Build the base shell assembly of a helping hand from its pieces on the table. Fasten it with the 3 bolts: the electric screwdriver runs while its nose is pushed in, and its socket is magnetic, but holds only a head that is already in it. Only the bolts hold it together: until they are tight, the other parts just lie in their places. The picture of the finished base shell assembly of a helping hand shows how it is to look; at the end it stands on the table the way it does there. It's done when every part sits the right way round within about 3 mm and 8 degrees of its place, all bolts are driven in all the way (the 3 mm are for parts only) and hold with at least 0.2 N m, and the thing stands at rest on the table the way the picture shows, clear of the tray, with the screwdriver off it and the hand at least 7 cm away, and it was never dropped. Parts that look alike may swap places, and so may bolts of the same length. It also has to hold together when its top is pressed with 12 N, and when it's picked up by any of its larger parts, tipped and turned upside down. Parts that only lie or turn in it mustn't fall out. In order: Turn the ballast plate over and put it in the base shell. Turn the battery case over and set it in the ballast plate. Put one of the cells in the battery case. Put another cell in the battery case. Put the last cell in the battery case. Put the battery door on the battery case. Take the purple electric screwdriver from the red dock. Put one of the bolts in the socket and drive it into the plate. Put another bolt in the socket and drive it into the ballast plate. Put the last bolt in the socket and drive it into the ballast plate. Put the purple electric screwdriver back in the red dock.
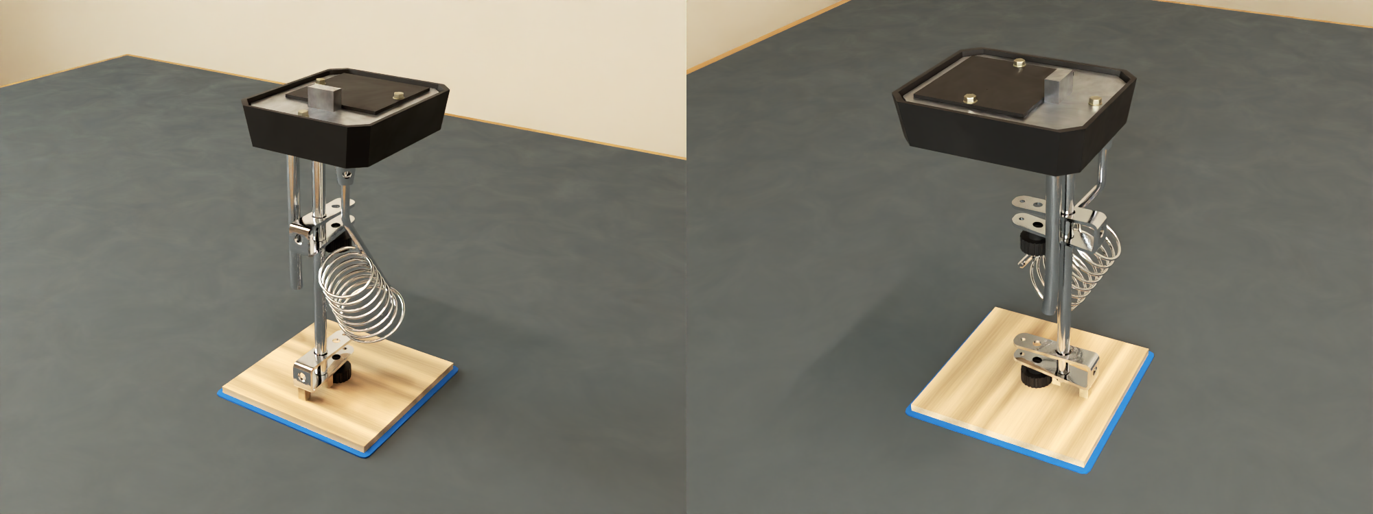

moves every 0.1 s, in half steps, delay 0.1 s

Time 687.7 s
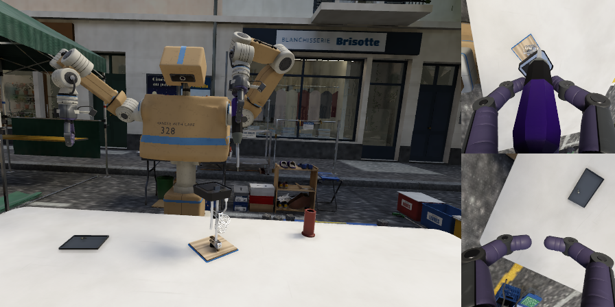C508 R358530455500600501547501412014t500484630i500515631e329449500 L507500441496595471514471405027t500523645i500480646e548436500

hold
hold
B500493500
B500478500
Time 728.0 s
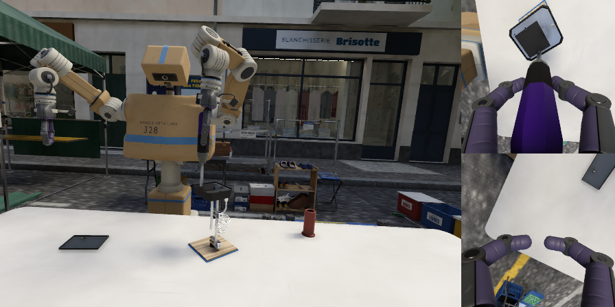C508 R338530456500600501547501412014t500484630i500515631e309449500 L482515423490599498514500401027t500523645i500479645e508449475

hold
hold
hold
hold
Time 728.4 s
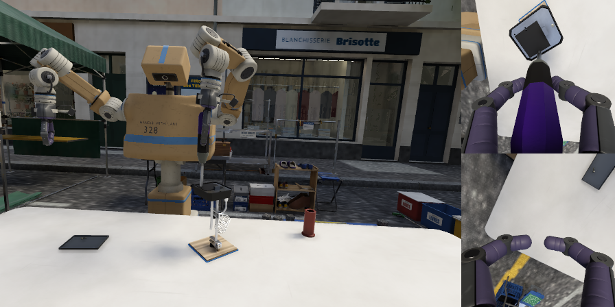C508 R338530456500600501547501412014t500484630i500515631e309449500 L482515423490599498514500401027t500523645i500479645e509449475

hold
hold
hold
hold
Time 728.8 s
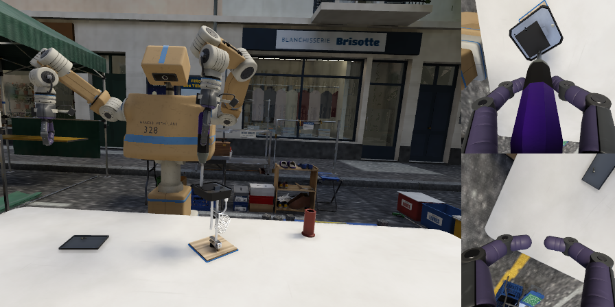C508 R338530456500600501547501412014t500484630i500515631e309449500 L482515423490599498514500401027t500523645i500479645e508449475

hold
hold
hold
hold
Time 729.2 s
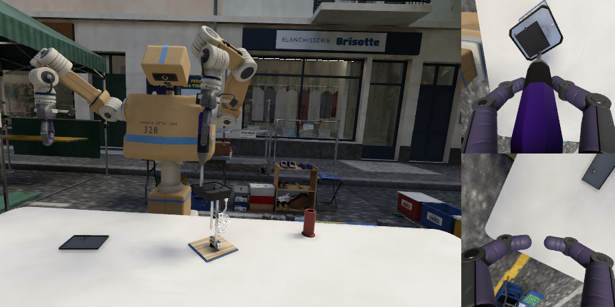C508 R338530455501600501547501412014t500484630i500515631e309449500 L482515423490599498514500401027t500523645i500479645e508449475

hold
hold
hold
hold
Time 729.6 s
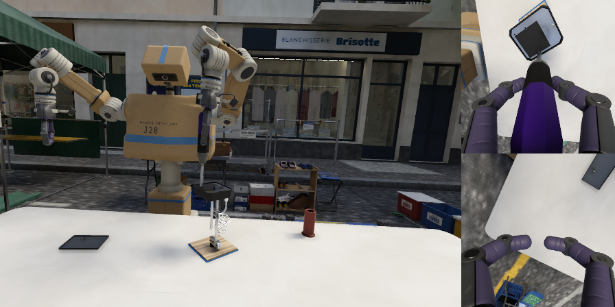C508 R338530456500600501547501412014t500484630i500515631e309449500 L482515423490599498514500401027t500523645i500479645e508449475

hold
hold
hold
hold
